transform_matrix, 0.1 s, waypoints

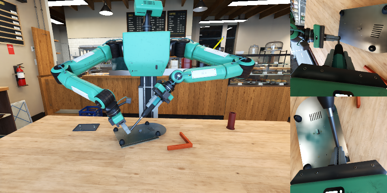R 500 -69 83, -19 44 -87, 91 41 1, 2. L 448 48 198, 29 -64 -71, -30 65 -70, 28. Base. Camera 1146 82 431, -97 -9 -24, -9 100 -1
right matrix: -0.361 0.912 -0.195 0.500 0.796 0.410 0.444 -0.069 0.485 0.005 -0.875 0.083; gripper: 0.002
left matrix: -0.910 -0.297 0.290 0.448 -0.415 0.648 -0.639 0.048 0.002 -0.702 -0.713 0.198; gripper: 0.028
base: 0.000 0.000 0.000

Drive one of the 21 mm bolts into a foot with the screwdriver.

right matrix: -0.367 0.908 -0.200 0.500 0.795 0.418 0.440 -0.070 0.483 0.003 -0.876 0.083; gripper: 0.000
left matrix: -0.905 -0.309 0.291 0.448 -0.424 0.644 -0.636 0.048 0.010 -0.700 -0.715 0.199; gripper: 0.000
